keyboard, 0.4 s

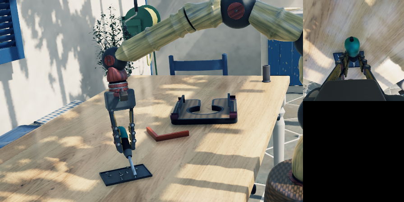R -123 514 1370, 5 99 -16, 96 0 29, 30. Base. Camera 591, -2 26 96, 100 8 0

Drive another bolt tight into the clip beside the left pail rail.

> d2 r1 s6 i1 e2 l3 x30
